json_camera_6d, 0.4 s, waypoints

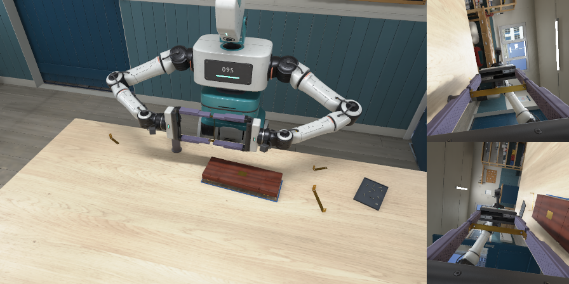R -24 -53 1217, 97 15 -19, 0 78 62, 116. L 11 -47 1210, -97 -15 19, 0 -79 -62, 116. Base. Camera 938, 0 -78 -62
{"right": {"position": [-0.024, -0.053, 1.217], "rotation": [-0.244, 0.602, -0.760, -0.002, 0.784, 0.621], "gripper": 0.116}, "left": {"position": [0.011, -0.047, 1.210], "rotation": [-0.238, 0.601, -0.763, 0.002, -0.785, -0.619], "gripper": 0.116}, "base": [0.000, 0.000, 0.000]}

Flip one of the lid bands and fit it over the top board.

{"right": {"position": [-0.024, -0.053, 1.217], "rotation": [-0.245, 0.602, -0.760, -0.004, 0.784, 0.621], "gripper": 0.128}, "left": {"position": [0.011, -0.047, 1.209], "rotation": [-0.236, 0.601, -0.763, 0.004, -0.785, -0.620], "gripper": 0.106}, "base": [0.000, 0.000, 0.000]}
